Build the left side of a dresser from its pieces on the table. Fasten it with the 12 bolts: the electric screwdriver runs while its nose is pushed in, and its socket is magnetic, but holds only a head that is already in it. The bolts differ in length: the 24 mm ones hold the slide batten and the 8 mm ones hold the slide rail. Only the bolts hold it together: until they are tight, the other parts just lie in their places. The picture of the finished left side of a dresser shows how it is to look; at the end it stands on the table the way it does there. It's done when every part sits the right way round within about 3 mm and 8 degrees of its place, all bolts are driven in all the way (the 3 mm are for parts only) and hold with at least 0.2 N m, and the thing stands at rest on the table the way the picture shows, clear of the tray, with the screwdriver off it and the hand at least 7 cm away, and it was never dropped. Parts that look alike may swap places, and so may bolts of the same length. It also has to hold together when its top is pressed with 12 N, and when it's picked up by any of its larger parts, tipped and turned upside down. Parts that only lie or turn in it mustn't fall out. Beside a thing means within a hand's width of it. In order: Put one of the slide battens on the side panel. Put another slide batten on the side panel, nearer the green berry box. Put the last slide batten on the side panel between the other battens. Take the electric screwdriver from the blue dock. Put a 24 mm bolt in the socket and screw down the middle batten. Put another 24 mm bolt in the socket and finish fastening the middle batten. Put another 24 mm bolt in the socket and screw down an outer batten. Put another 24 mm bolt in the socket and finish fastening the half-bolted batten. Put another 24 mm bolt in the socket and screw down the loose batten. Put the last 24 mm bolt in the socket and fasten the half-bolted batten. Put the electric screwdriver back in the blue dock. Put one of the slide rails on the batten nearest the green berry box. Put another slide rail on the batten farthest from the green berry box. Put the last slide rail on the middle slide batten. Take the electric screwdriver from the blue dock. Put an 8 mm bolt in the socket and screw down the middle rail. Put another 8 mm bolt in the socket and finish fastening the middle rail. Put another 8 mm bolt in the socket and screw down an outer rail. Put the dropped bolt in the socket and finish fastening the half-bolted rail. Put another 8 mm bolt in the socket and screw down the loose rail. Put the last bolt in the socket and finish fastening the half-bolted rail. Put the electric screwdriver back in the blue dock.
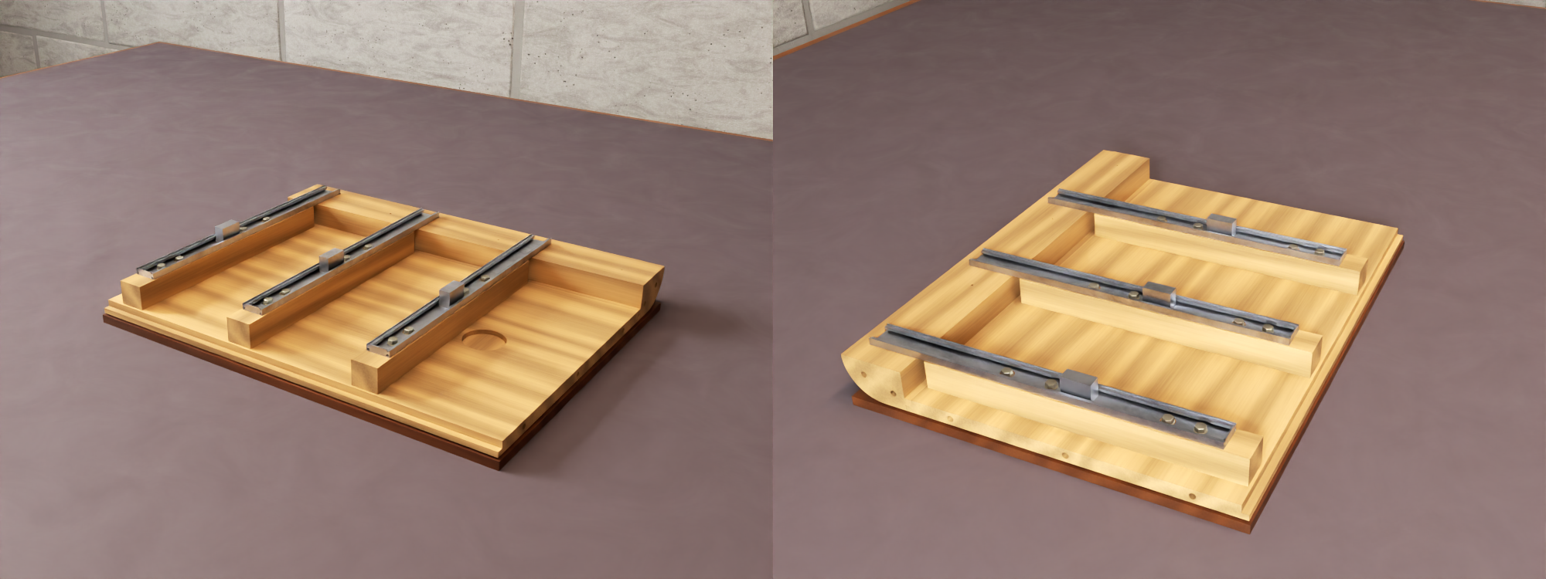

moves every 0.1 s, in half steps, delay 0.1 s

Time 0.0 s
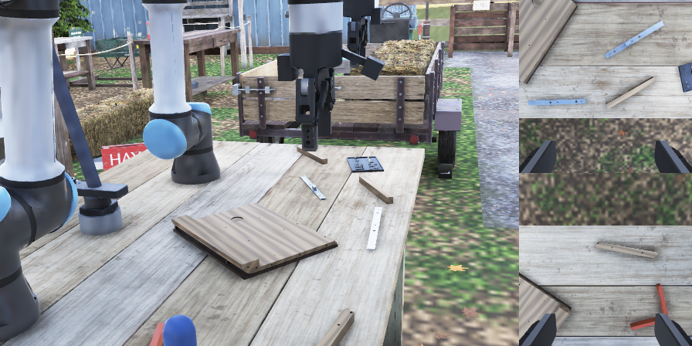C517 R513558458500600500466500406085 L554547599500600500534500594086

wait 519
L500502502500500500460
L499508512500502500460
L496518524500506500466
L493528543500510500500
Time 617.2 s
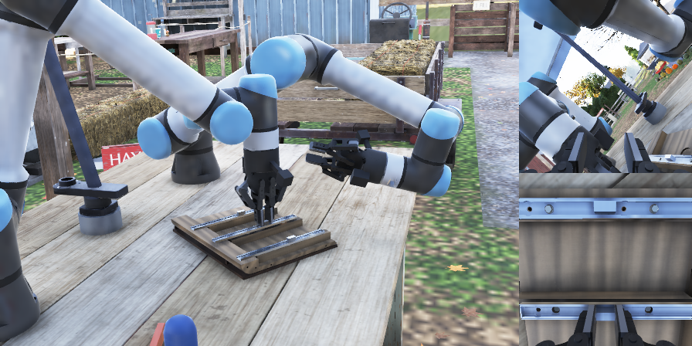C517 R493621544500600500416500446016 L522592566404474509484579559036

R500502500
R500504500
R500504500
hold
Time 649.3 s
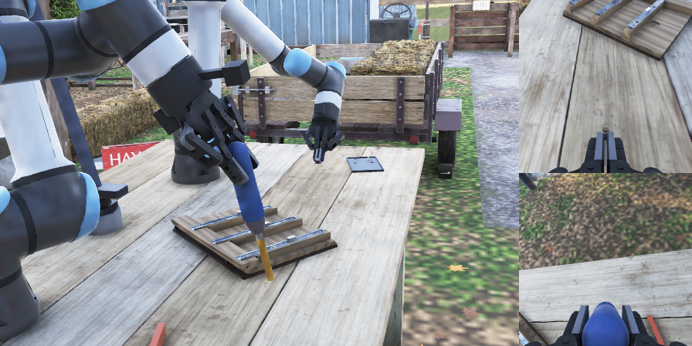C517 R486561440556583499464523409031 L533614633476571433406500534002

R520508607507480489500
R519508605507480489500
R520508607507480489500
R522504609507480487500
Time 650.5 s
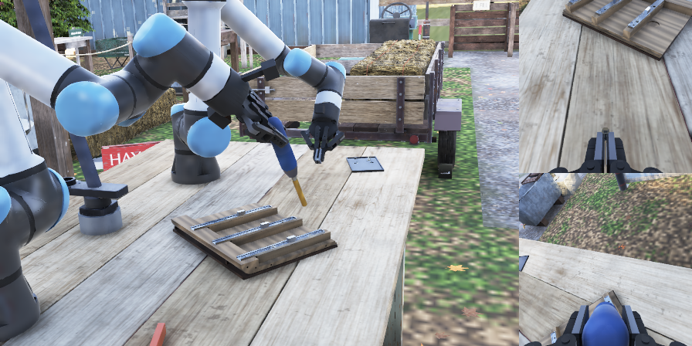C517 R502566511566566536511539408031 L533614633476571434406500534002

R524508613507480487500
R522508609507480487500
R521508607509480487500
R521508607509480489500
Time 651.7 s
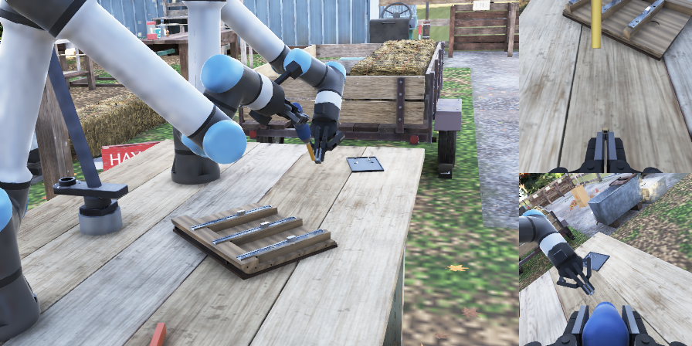C517 R516572582556544570556542429031 L533614633476571434406500534002

R514518561506492494500
R511516539
R508514522502498498500
R505508508
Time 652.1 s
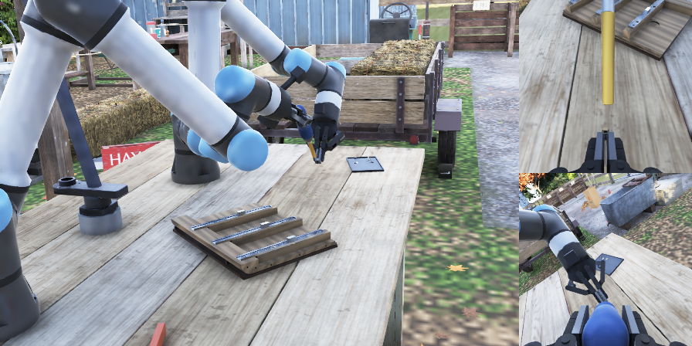C517 R519576594554540574561542433031 L533614633476571433406500534002

R502502502
hold
hold
hold
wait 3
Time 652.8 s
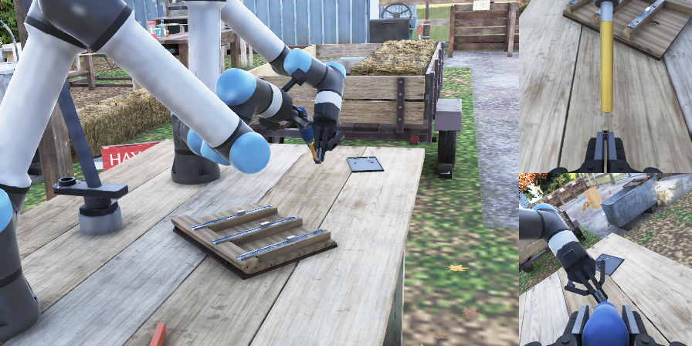C517 R520577594554540574562542433031 L533614633476571433406500534002

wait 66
R500500502
R502502506
R505502510
R505504512
R505506512
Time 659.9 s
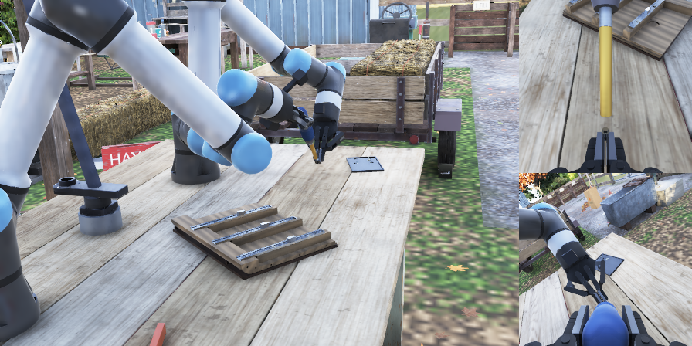C517 R520577595554540574562542433031 L533614633476571433406500534002

R505508510 L500498500
R502506506
R502504506
R502506506
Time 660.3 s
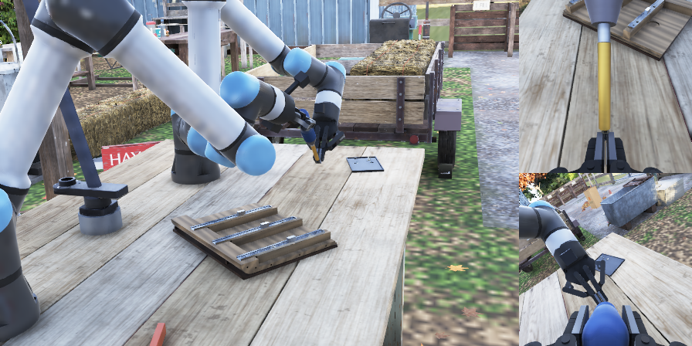C517 R521579597554540574562542433031 L533614633476571434406500534002

R502506506
R500506506
R500504506
R501506508
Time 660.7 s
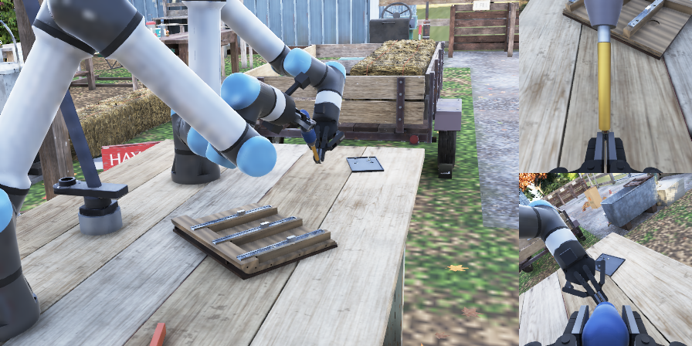C517 R522580598553540575562542433031 L533614633476571434406500534002

R503508508
hold
R502506504 L500498496
hold
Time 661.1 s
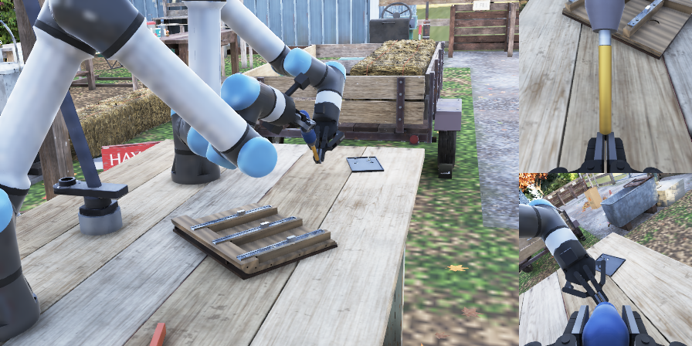C517 R522580599554540575562542433031 L533614633476571434406500534002

hold
L500498496498498500500
R500502500
R500500498
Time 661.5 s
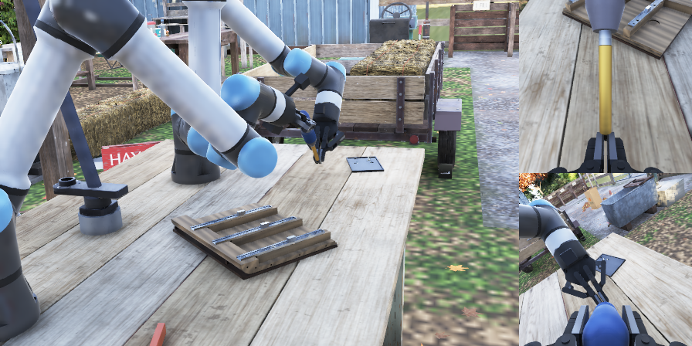C517 R522580599554540574562541433031 L533615633476571434406500534003

R500498498
R500498498
hold
hold
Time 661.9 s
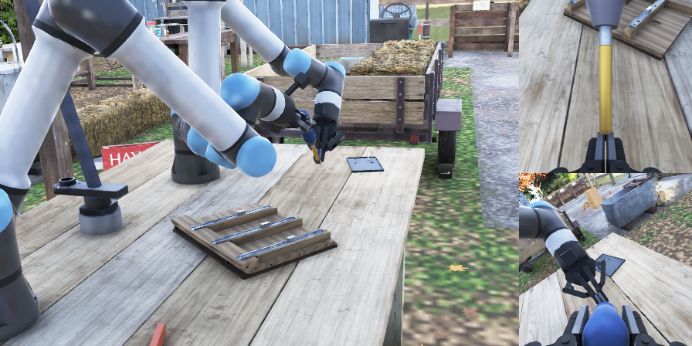C517 R521580598554540574562542433031 L533614633476571433406500533002

L500498500
hold
hold
hold
R500500500500500500500
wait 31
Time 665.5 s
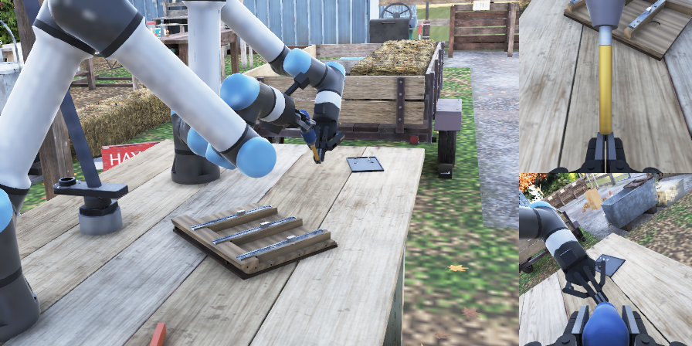C517 R521580598554539575562542433031 L533614633476571433406500533002

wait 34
L500500498500500500514
L500500498500500500508
hold
hold
L500498502
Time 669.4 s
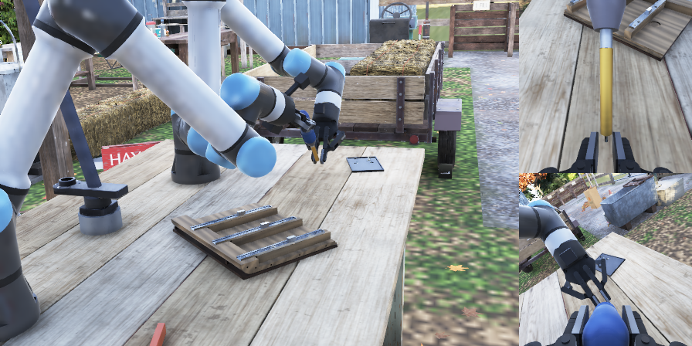C517 R521580598554540574562542433031 L533614633476571433406500533015

L502494506
L507488512500502498500
R500494496 L514482525504508496500
R497488490500500500500 L523480542507518491500
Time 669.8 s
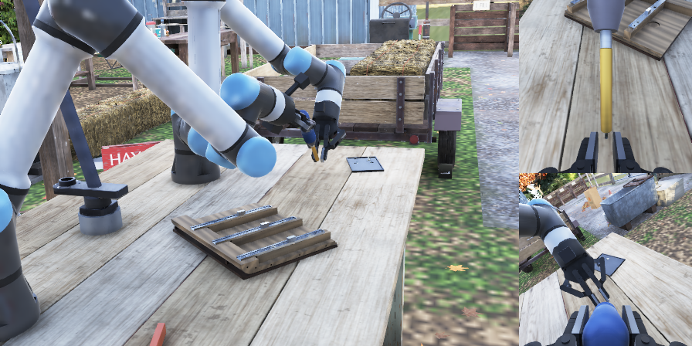C517 R521580598554540574562542433031 L534612635476571434406501535014

R491478481496500502500 L538480559511530483500
R482470469490500503500 L549484575515540479494
R473458456484500505500 L556492584518546475500
R468450444480500507500 L560500590522552470500
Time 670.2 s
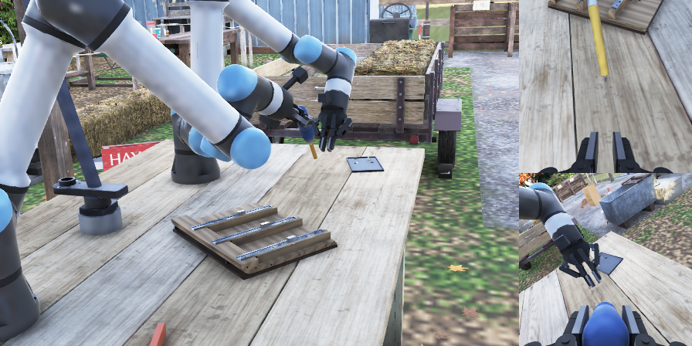C517 R519576594553543573561540432031 L541609646473578444415508552007

R463448434474500508500 L560506590522554470500
R459452425471500510500 L563512592524554470500
R459462423469502510500 L562520590522552470500
R458470421469502510500 L562526588522552468500
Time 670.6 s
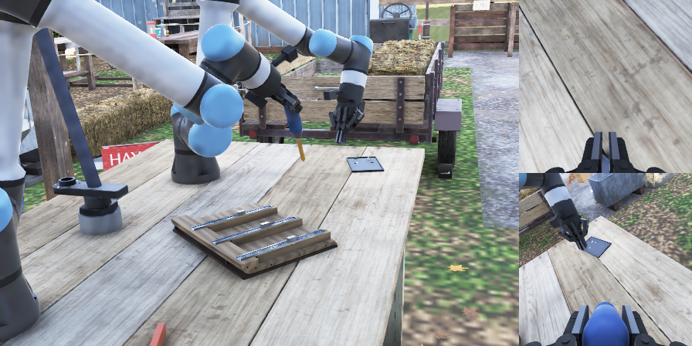C517 R511565580550559564559531426031 L555610666474591468445514582006

R454482417467500512500 L562532590522552468500
R452496415467500512500 L560532586522548470500
R452510415467500510500 L553532574520544473500
R452520419467502510500 L544530557518536477500
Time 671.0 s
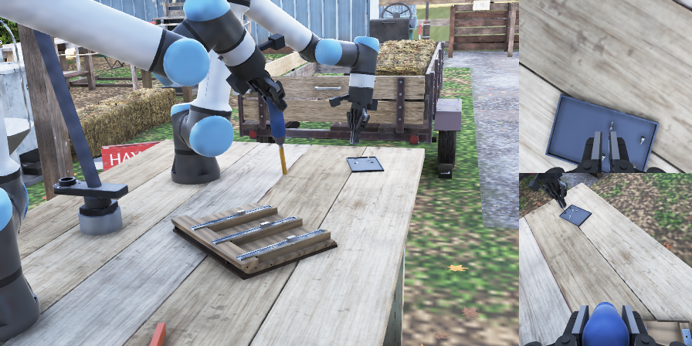C517 R501562562544576548557517420031 L569616685487599488482509598006

R459532427469502510500 L531524540515526483500
R467540436473500510500 L518514525509516489500
R479540453480500507500 L507506512
R488534471488500505500 L502504504502502498500
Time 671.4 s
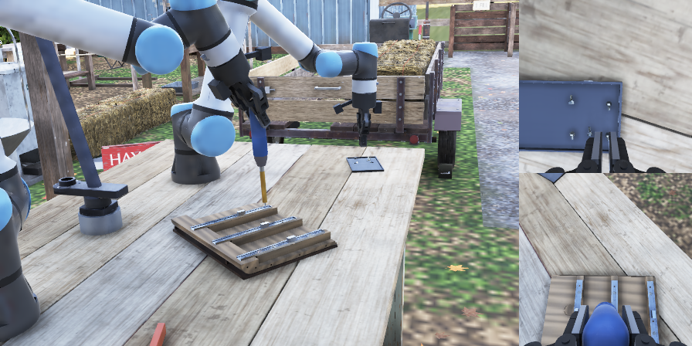C517 R492568546539588529556503417031 L576621694498600499503501600006

R495526486
R500516496
R500506498498502500500
R500500500
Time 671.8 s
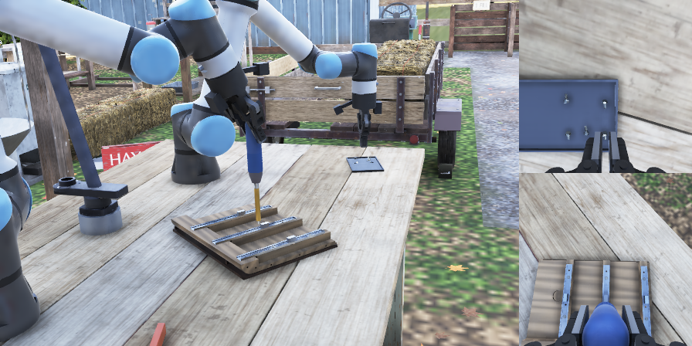C517 R490574542537590525556500417031 L576621695499600500504500600006

R500498500
hold
hold
hold
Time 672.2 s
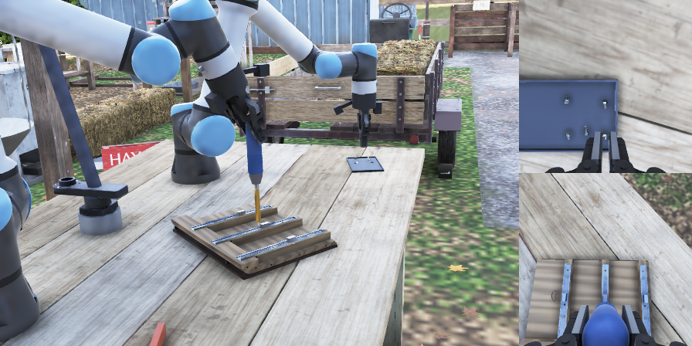C517 R490575542537590524556499417031 L576621695499600500504500600006

hold
hold
hold
hold
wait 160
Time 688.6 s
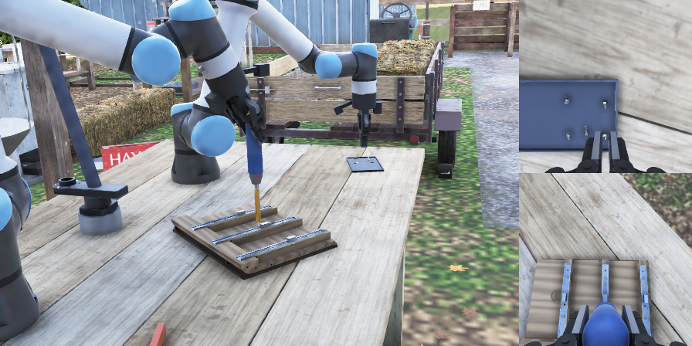C517 R490575542537590524556499417031 L576621695499600500504500600006

hold
hold
hold
hold
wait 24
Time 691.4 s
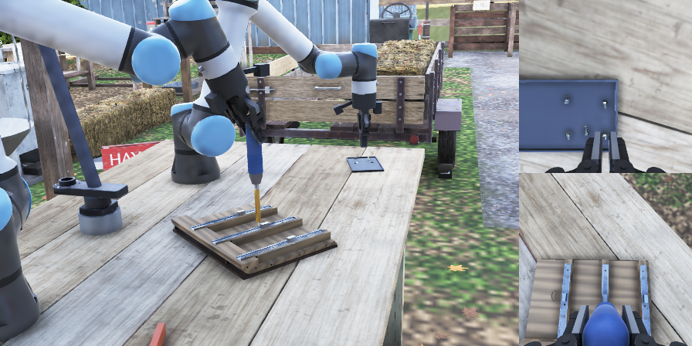C517 R490575542537590524556499417031 L576621695499600500504500600006

hold
hold
hold
hold
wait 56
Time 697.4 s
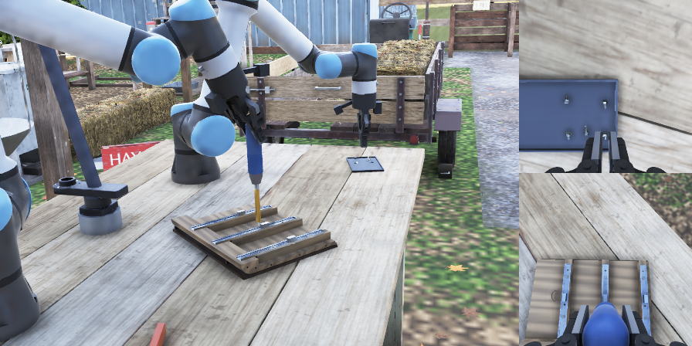C517 R490575542537590524556499417031 L576621695499600500504500600006

hold
hold
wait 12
R498502500
R498506498
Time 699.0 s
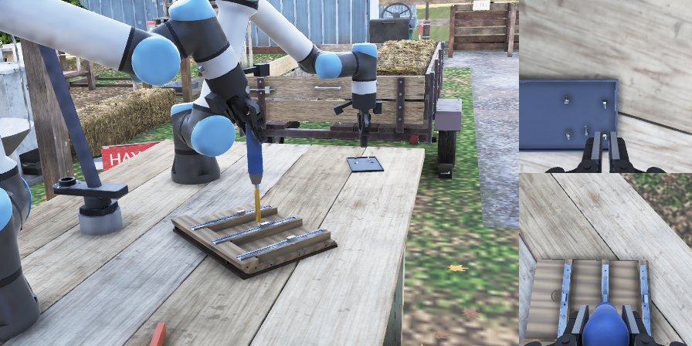C517 R490575542537590524556499417031 L576621695499600500504500600006

R498510498
R498510498
R500510500
R500508500
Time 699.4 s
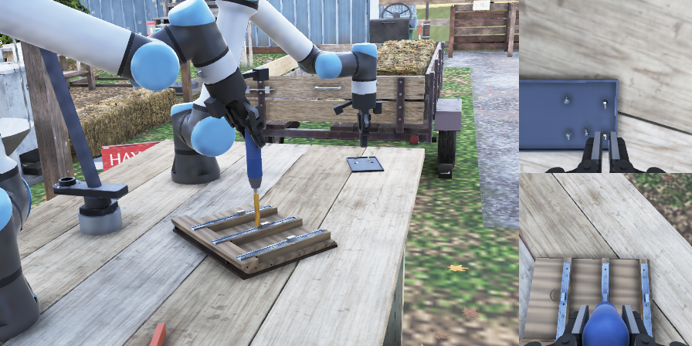C517 R490577542537590524556499417031 L576621695499600500504500600006

R500510500
R500508500
R500510500
R500510500
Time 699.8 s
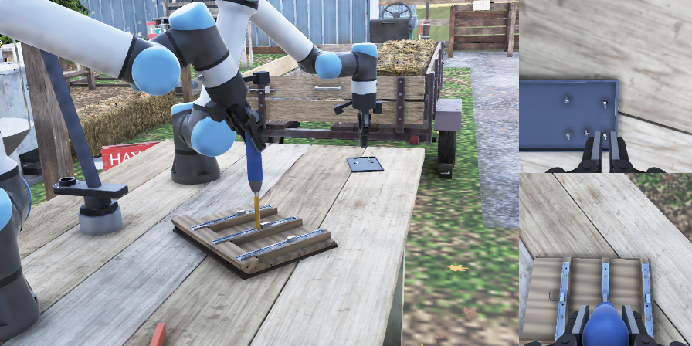C517 R490579542537590524556499417031 L576621695499600500504500600006

R500508500
hold
hold
R500508500
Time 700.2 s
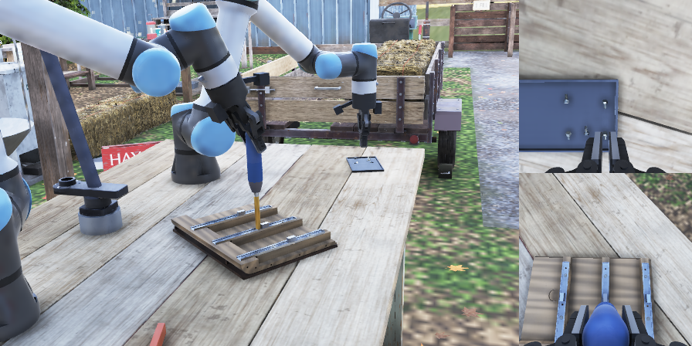C517 R490579542537590524556499417031 L576621695499600500504500600006

hold
hold
hold
hold
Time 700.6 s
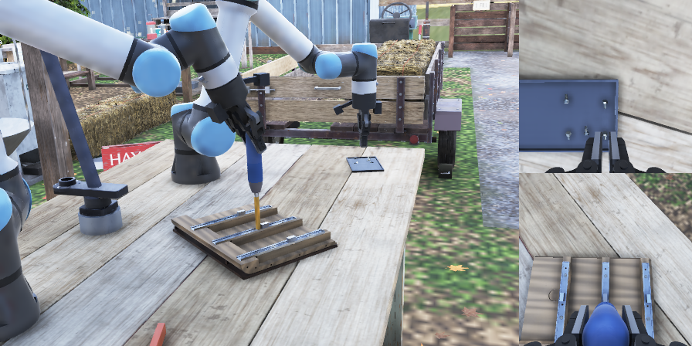C517 R490579542537590524556499417031 L576621695499600500504500600006

hold
R498508498
hold
R500508500
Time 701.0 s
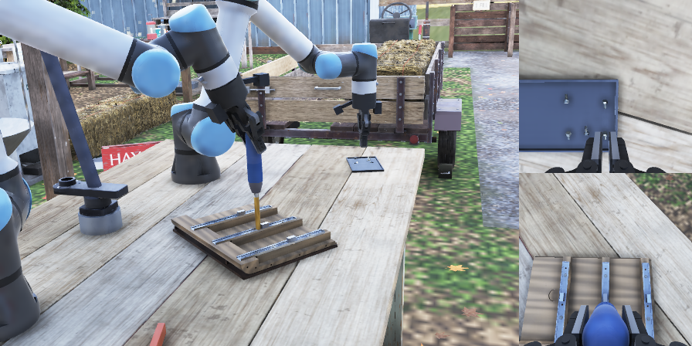C517 R490579542537590524556499417031 L576621695499600500504500600006

hold
R500510500
hold
hold
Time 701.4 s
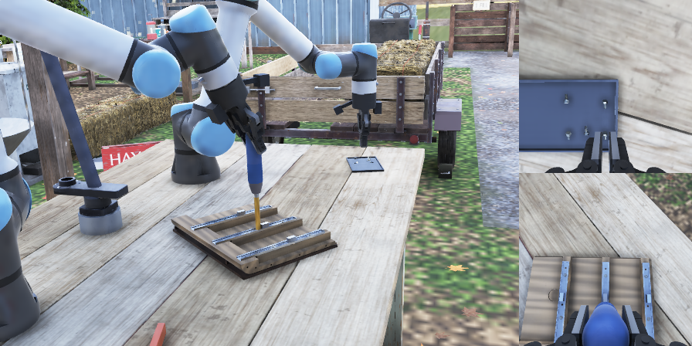C517 R490580542537590524556499417031 L576621695499600500504500600006

hold
hold
hold
R500510500
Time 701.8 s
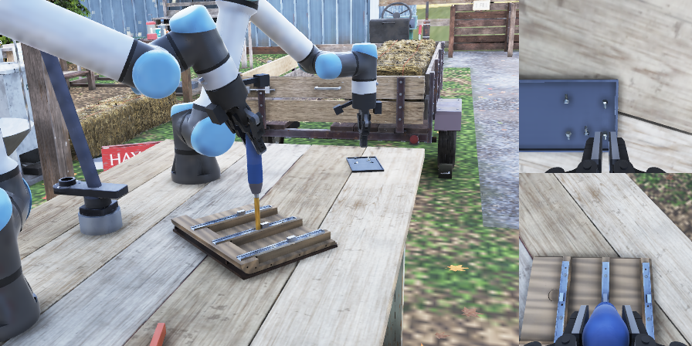C517 R490580542537590524556499417031 L576621695499600500504500600006

hold
hold
hold
hold
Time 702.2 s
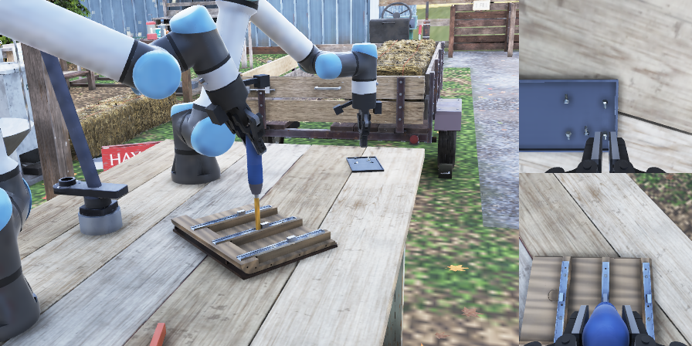C517 R490580542536590524556499417031 L576621695499600500504500600006

hold
hold
R498508498500502500500
hold
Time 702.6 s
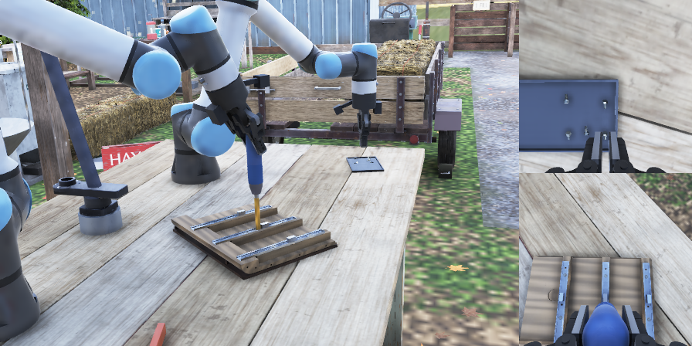C517 R490580542537590524556499417031 L576621695499600500504500600006

hold
R500508500
hold
hold
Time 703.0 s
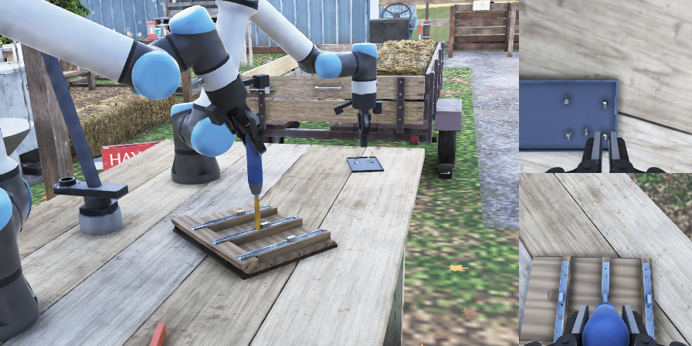C517 R490580542537590524556499417031 L576621695499600500504500600006

hold
hold
hold
L498502500
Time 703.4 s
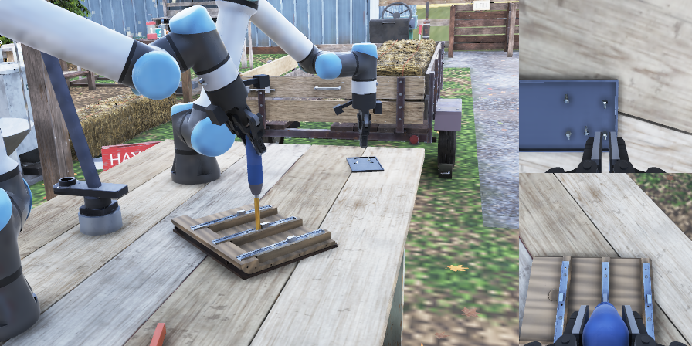C517 R490580542537590524556499417031 L576621695499600500504500600006

L492510501
L488522499
L486532499500498498500
L488532501
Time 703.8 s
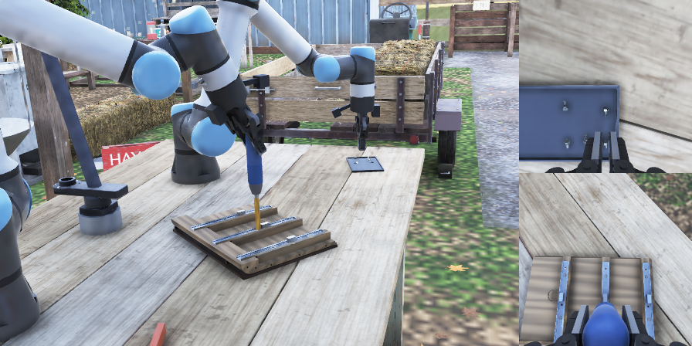C517 R490580542537590524556499417031 L574625695500600500503500600006

L494524502
L498516502
L498510500
L500506498
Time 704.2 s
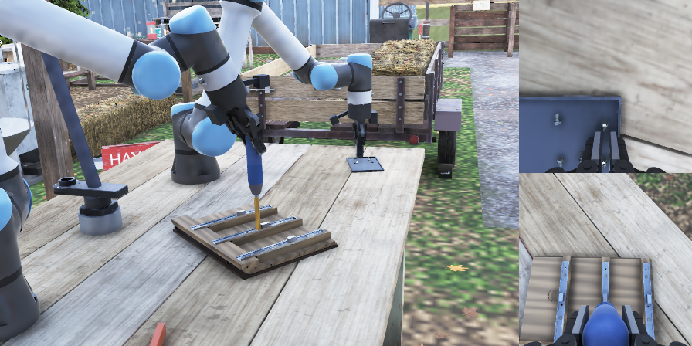C517 R490580542537590524556499417031 L573629695500600499503501600006

L500506498
R500510500 L500506500
L500506500
L498504500
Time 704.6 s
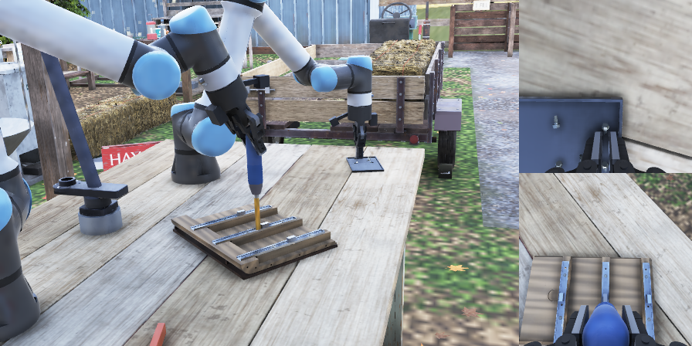C517 R490580542537590524556499417031 L573630695500600500503500600006

L494504498
L488504497
L481504493
L481502493
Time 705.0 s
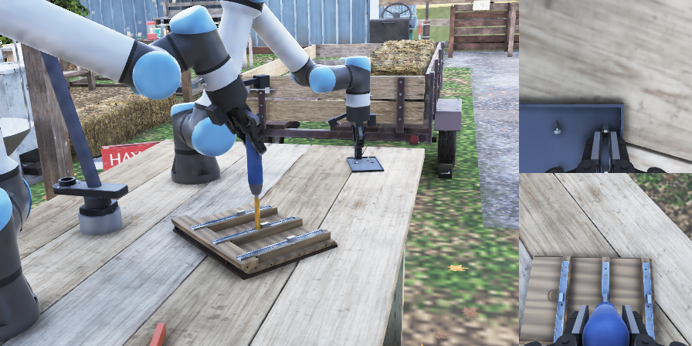C517 R490580542537590524556499417031 L571631694500600500503500600007

L484502495500502502497
L486502497
L488504499500500500500
L490504501
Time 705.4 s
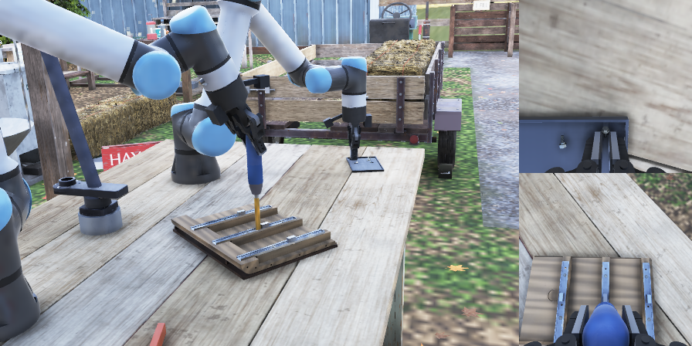C517 R490580542537590524556499417031 L568631693500600500504500600006

L492506501
hold
L496506498
hold
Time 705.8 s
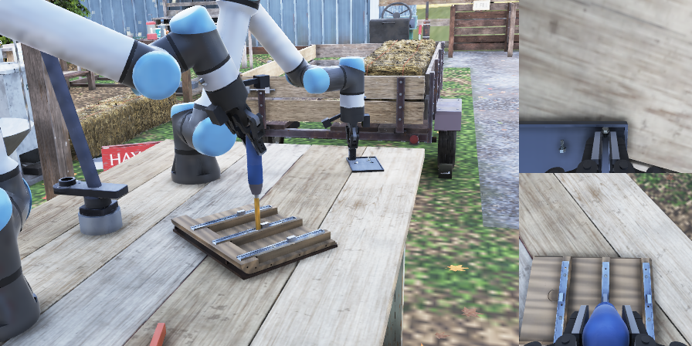C517 R490580542537590524556499417031 L567631694500600500504500600006

hold
hold
hold
hold
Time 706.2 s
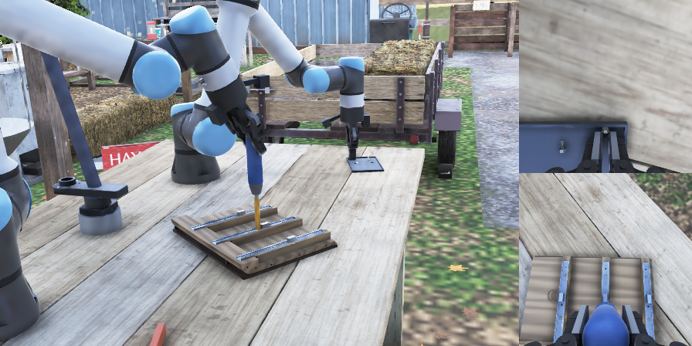C517 R490580542537590524556499417031 L567631694501600500504500600006

hold
hold
hold
hold
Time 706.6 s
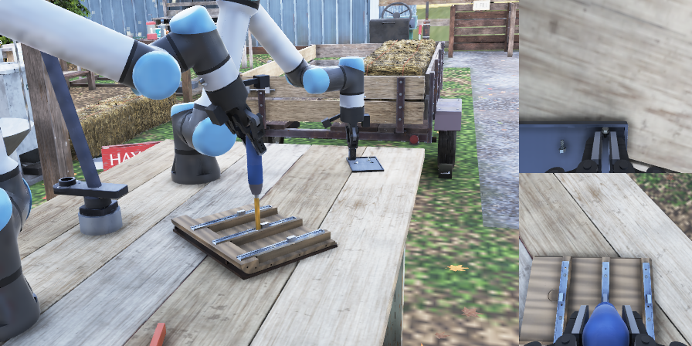C517 R490580542537590524556499417031 L567631694501600500504500600006

hold
hold
hold
hold
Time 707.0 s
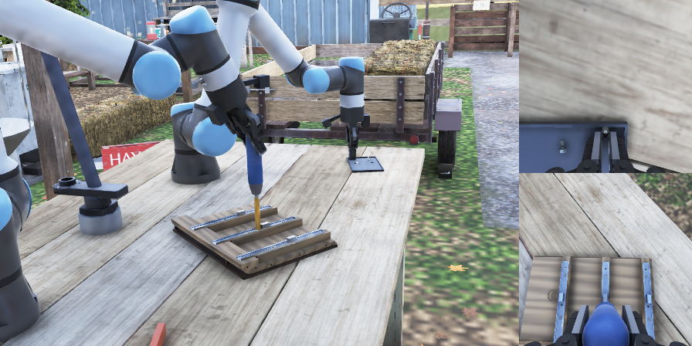C517 R490580542537590524556499417031 L567631694501600500504500600006

hold
hold
hold
hold
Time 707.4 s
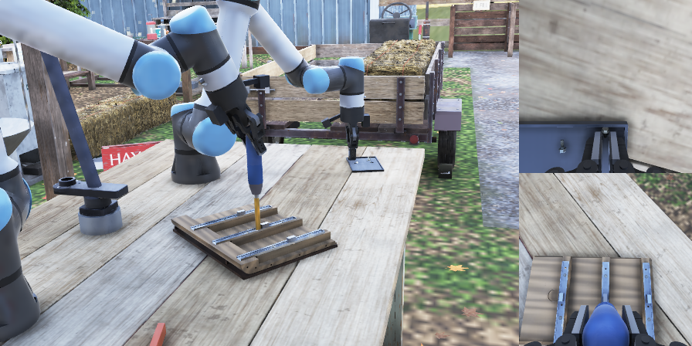C517 R490580542537590524556499417031 L567631694501600500504500600006

hold
hold
hold
hold
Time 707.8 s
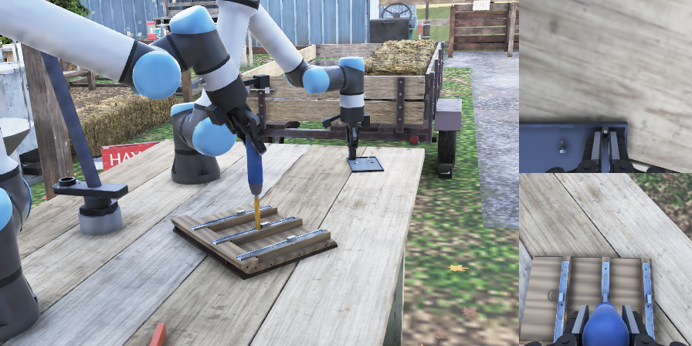C517 R490580542537590524556499417031 L567631694501600500504500600006

hold
hold
hold
hold
